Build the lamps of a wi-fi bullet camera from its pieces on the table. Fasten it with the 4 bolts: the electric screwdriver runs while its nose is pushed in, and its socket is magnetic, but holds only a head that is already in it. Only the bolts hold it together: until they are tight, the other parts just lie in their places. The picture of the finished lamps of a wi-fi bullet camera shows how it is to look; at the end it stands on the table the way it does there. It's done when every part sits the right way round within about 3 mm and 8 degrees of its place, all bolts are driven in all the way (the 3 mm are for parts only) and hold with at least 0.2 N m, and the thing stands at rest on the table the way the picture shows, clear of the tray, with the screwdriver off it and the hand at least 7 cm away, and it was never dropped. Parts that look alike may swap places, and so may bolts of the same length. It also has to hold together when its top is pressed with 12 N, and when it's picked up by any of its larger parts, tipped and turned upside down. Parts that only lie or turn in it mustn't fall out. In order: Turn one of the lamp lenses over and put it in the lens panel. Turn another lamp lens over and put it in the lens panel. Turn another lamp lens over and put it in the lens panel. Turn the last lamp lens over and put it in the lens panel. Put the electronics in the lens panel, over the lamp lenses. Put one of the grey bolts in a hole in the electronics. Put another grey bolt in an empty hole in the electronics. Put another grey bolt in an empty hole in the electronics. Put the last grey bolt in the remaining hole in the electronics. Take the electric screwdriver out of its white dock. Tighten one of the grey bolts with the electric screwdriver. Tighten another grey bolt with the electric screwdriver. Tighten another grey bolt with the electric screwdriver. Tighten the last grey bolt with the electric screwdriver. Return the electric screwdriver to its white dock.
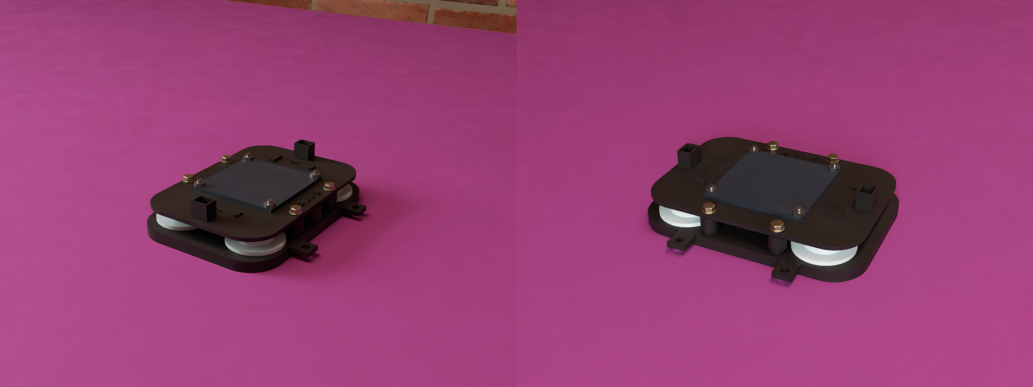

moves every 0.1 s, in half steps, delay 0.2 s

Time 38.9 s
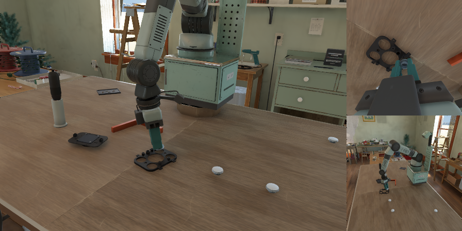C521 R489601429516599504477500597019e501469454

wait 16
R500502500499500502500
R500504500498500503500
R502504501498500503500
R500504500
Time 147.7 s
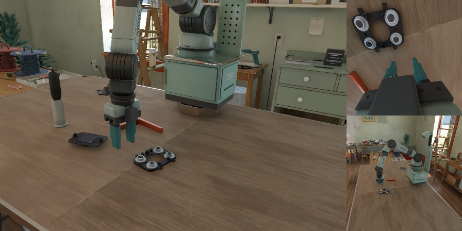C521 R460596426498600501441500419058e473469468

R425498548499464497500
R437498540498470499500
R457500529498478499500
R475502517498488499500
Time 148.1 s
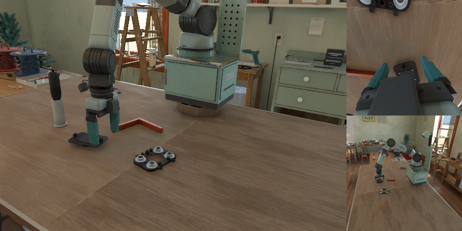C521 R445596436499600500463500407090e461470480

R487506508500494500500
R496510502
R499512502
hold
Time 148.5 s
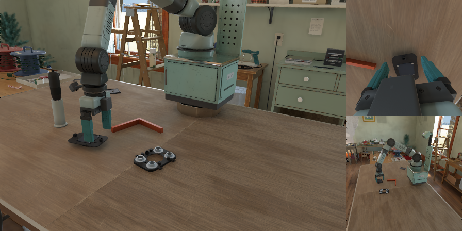C521 R442597438500600500469500405090e458471483

hold
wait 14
R500502500
R500508500
R500516500
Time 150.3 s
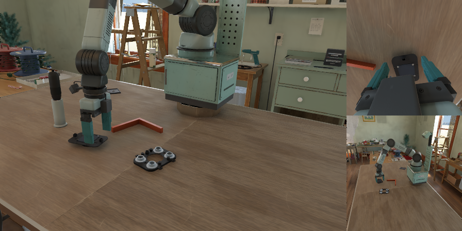C521 R442598439500600500469500405090e458472482

R500520500
R502524501
R500520500
R500516500
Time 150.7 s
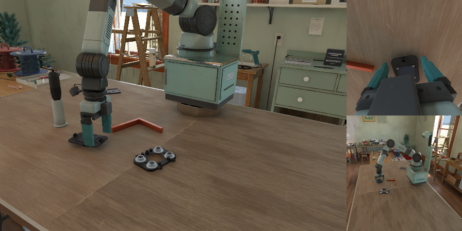C521 R442602439500600500469500405090e457475481

hold
hold
R498500499500500500481
hold
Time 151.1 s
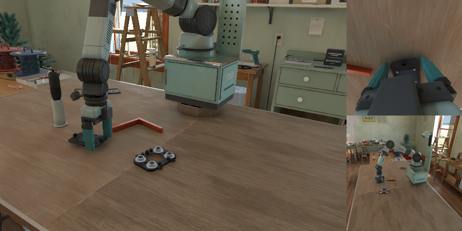C521 R442604439500600500469500405090e457476480

R500500500
hold
hold
R500496500
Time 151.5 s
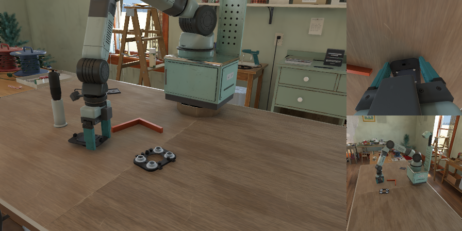C521 R442604438500600500469500405078e457476480

R500488500
R504476501500498500500
R510464499500494500500
R522464496500486500500
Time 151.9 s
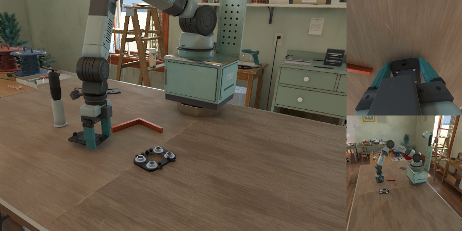C521 R442602439500600500469500405078e457475481

R537476491500478500500
R550490490501470498500
R555496489500466500500
R561498488500462500500
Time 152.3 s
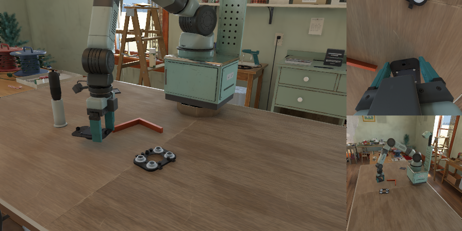C521 R450596437500600500487500401078e460470481

R562500486500462500500
R559502487500464500500
R561502488500462500500
R558500488500462500500
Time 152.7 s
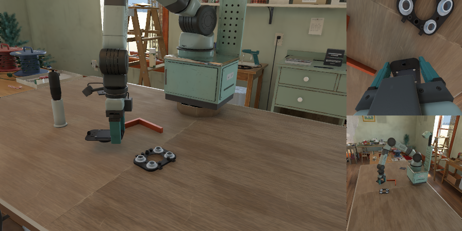C521 R462596434500600500511500401078e465468477

R557500487500462500500
R558500486500464500500
R559500487500464500500
R559498487500462500500
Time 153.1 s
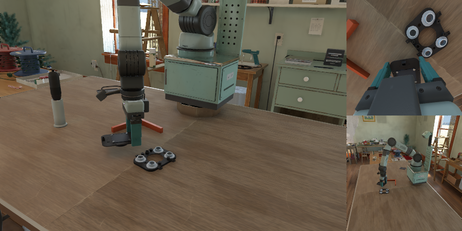C521 R474597432500600500537500407078e470467472

R561498488500462500500
R561498488500462500500
R561500488500464500500
R550504490500470500500
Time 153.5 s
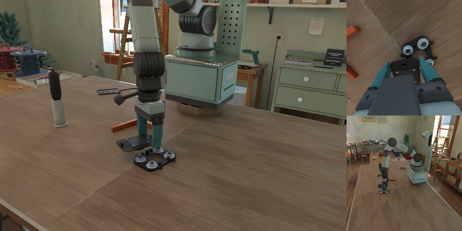C521 R488596428500600500564500423078e476467468

R542508492500476500500
R526512493500486500500
R512512496500492500500
R503508499
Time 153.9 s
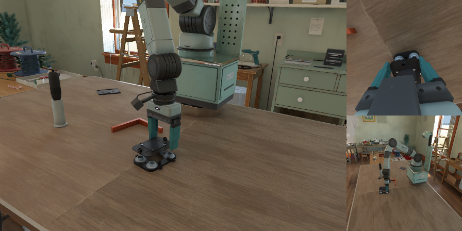C521 R495598427500600500574500433078e480468464

hold
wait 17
R500502500
R498504499
R498508499
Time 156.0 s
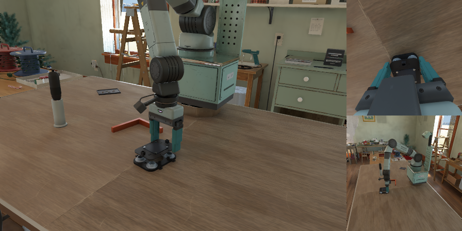C521 R495599427500600500575500434078e480469464

R498510499
R500510500
R498510499
R498508499
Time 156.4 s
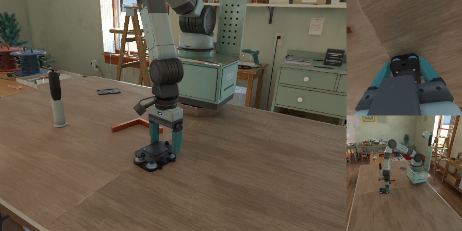C521 R495601427500600500575500434078e480470463

R500508500
hold
R500504500
hold
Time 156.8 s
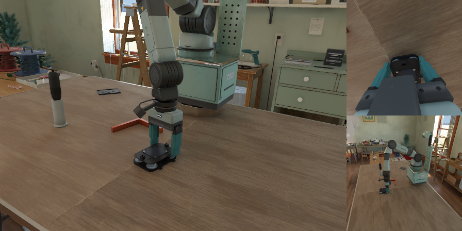C521 R495602427500600500575500434078e480472462

R501502498
R500504500
hold
R500504500
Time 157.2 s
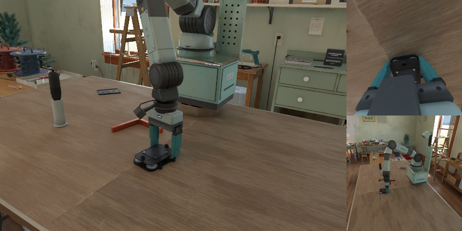C521 R495603426500600500575500434078e480472461

R500504500502500501500
R500504500
hold
hold
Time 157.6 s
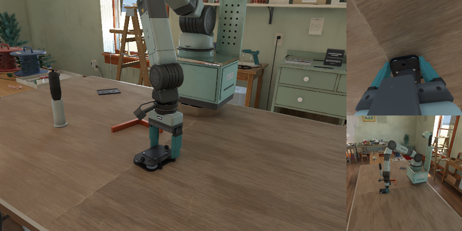C521 R495604426499600500575501434078e481472461

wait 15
R500502500500500500514
R500502500500500500508
hold
hold
hold
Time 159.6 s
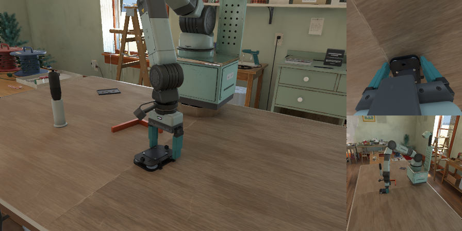C521 R495604426499600500575501434090e481473461

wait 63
R500498500
R500492500
R499480502
R493462507500502500500
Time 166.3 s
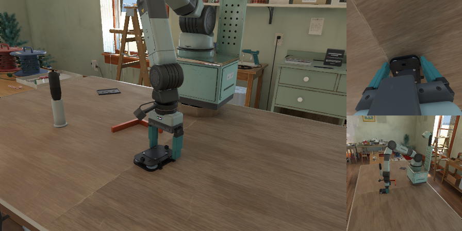C521 R495603426499600500575501434086e481472461

R481452514500508500500
R461456529500516500500
R443470546500524500500
R427484562500532500500
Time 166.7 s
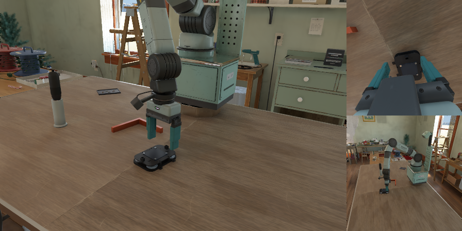C521 R489594431499600500570500428086e478465467

R421492572500536500500
R420496577501538498500
R421498579501538498500
R424498582500538500500
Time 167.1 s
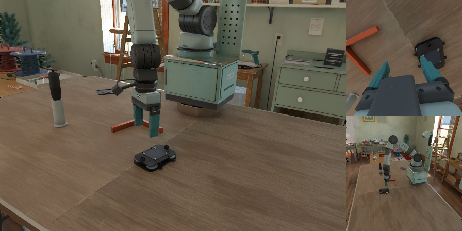C521 R475592444500600500552500414086e471459478

R429500582500538500500
R429502582502540501500
R430502583502540501500
R433502583500538500500
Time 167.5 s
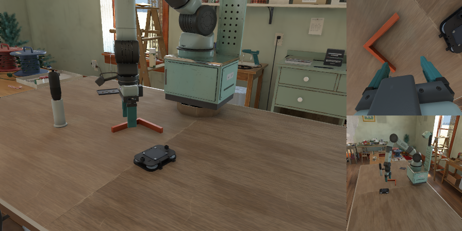C521 R460592461500600500525500403086e464457489

R434502588500538500500
R437502590500538500500
R442502591500538500500
R447502594500540500500
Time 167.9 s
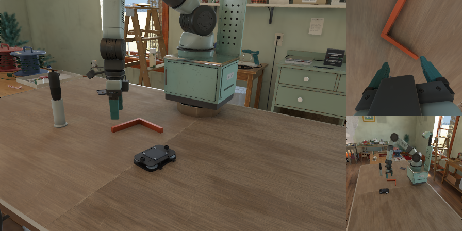C521 R447593479500600500498500400086e457456501

R454500592500538500500
R455498593500538500500
R453498596500538500500
R455500600502538501500
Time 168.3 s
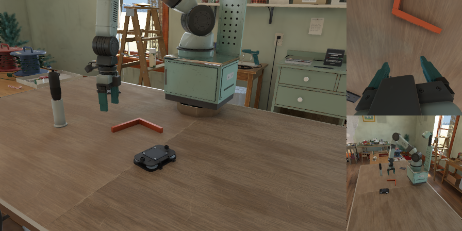C521 R436593499500600500470500405086e452456517

R459500602502538501500
R462498604500540500500
R465498607500540500500
R471498601500538500500
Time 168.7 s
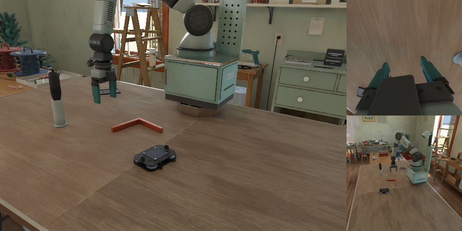C521 R428593520500600500445500417086e450457535

R474498608500538500500
R475498610500538500500
R476498612500540500500
R479502611500540500500
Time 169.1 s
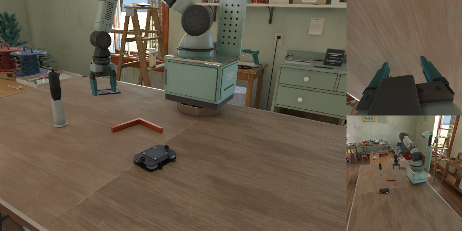C521 R422592542500600500424500435086e452458553

R482504610500538500500
R485502613502538501500
R488502608502536501500
R493512594500530500500
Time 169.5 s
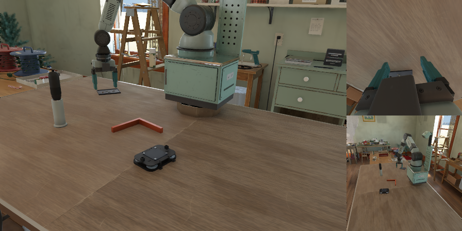C521 R418592568500600500408500462086e456461568

R495518573500524500500
R497520541500514500500
R498516521502508501500
R500510507
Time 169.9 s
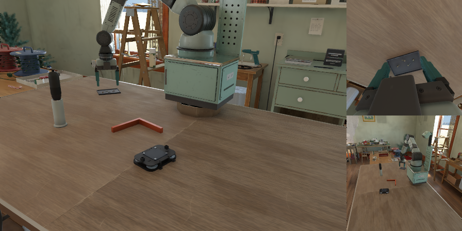C521 R417596580500600500403500475086e458466578

hold
hold
hold
hold
hold
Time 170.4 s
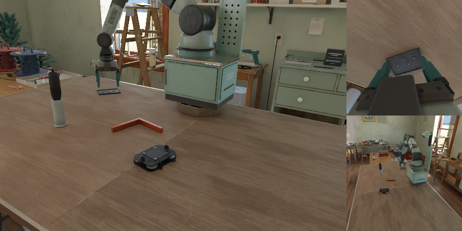C521 R418597581500600500403500477086e458467578

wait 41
R500500500500500500460
R498500499500500500460
R497502501503500499460
R494502501511500502460
R493502500517498504460
R490502501524498507469
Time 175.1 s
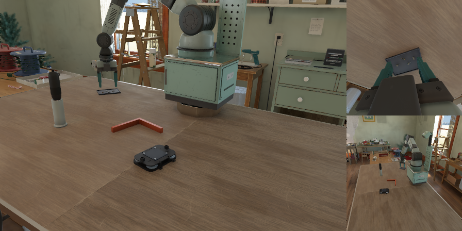C521 R417597581499600505403500477047e456467575

R490504501531498508500
R488502499535496509500
R486502503537496510500
R486502503537496510500
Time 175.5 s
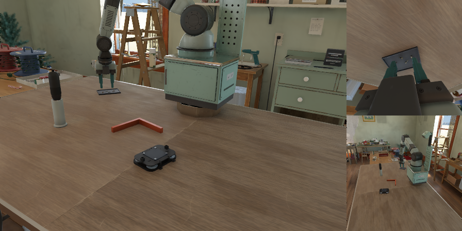C521 R415598582494597523403500475029e447466553

R486500503537498510500
R486500503538498511500
R487498501538496511500
R487498501537496510500
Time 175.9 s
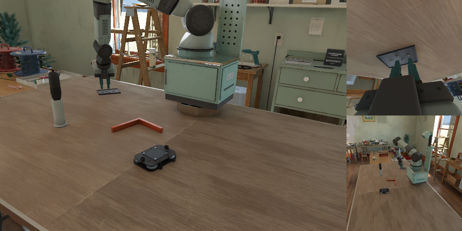C521 R412598582487587547404500473022e440477517

R487500501534496511500
R489506502528498509500
R493510503520498506500
R496514502512498503500
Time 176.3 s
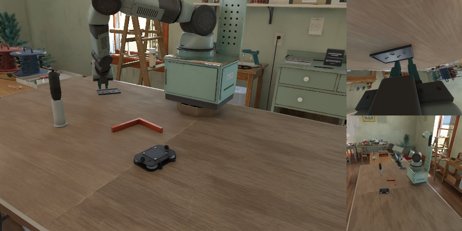C521 R410598582480573565404500470022e443497491

R499514502
hold
R500504500
hold
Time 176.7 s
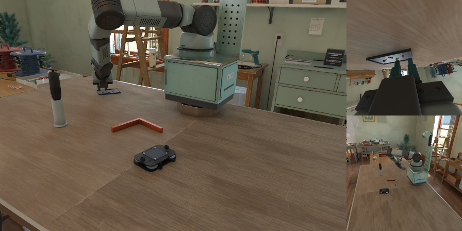C521 R409600583478569569405500470022e444504487

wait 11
R500500500500500500489
hold
hold
hold
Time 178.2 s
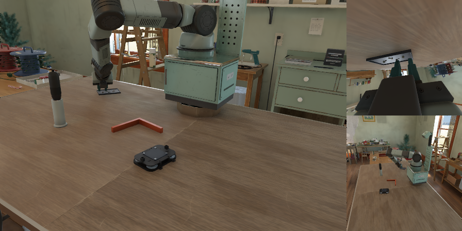C521 R409601583478570569405500470014e444505487

hold
R500502500
R500504500500502500500
R500508500
R501508498
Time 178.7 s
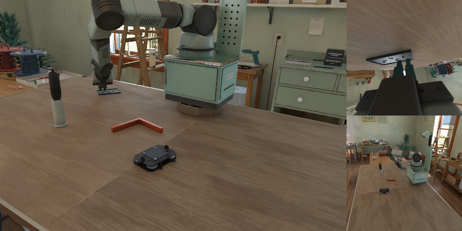C521 R409601583478570569405500470011e444505487

R501508498
hold
R500504500
R500504500
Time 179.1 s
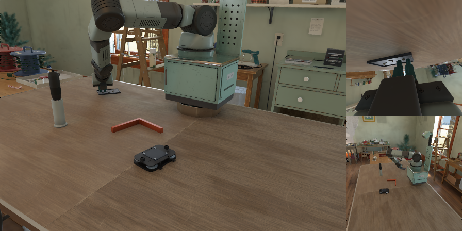C521 R409603583479570569404500470011e444506487

R500504500
R500500500
hold
hold
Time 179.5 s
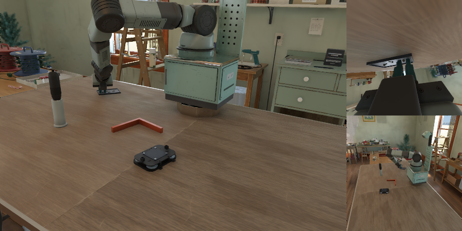C521 R409603583479570569404500470011e444507487

hold
hold
hold
R500500500500500500489
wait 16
R500496500
R500488500
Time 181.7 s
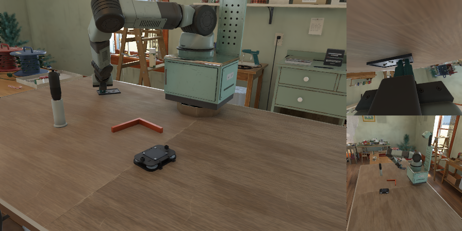C521 R409603583479570569404500470006e444507487

R502474489498500499500
R503460473494498498500
R507454450489496498500
R517458425484494494500
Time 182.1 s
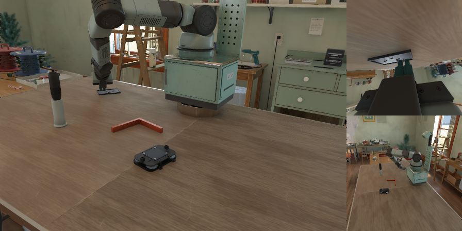C521 R410598580479571567405500470006e445500487

R522472406481492492500
R524486396478490490500
R526498392478490490500
R528504389476490489500
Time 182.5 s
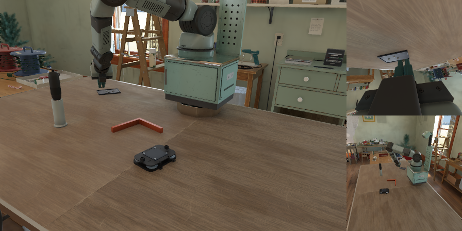C521 R413592562479580557407500464006e451481485

R529504395476490489500
R532502394476490489500
R534500398476490489500
R538498396476490489500
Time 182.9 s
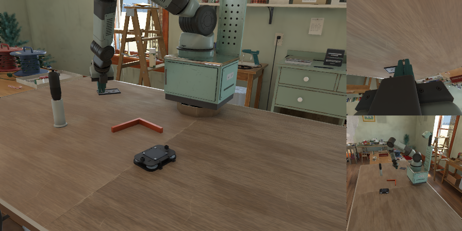C521 R419592540481589541410500457006e456468487

R537498397477490487500
R539500398477490487500
R539500401477492487500
R544500402478492486500
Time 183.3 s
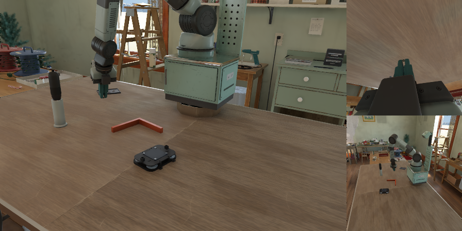C521 R428592516487596523413500450006e460458493

R545500403478490486500
R548502402478490486500
R551502402478490486500
R553502403478490486500
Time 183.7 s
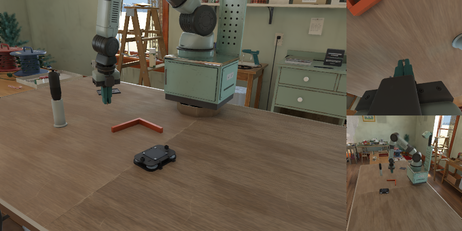C521 R436592498494599509417500445006e460454499

R554502404478490486500
R556502405479490484500
R560502406479490484500
R560502406479490484500
